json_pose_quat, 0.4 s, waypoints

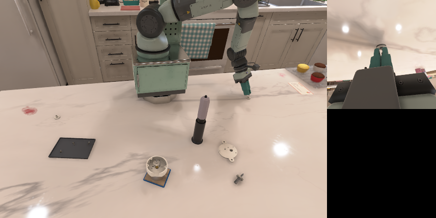R 107 469 31, 43 31 -85, -57 82 1, 6. Camera 847 -150 596, -76 16 -63, 19 98 2
{"arm": {"position": [0.107, 0.469, 0.031], "rotation": [0.260, -0.284, 0.919, 0.086], "gripper": 0.006}}

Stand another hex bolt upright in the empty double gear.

{"arm": {"position": [0.108, 0.470, 0.024], "gripper": 0.000}}
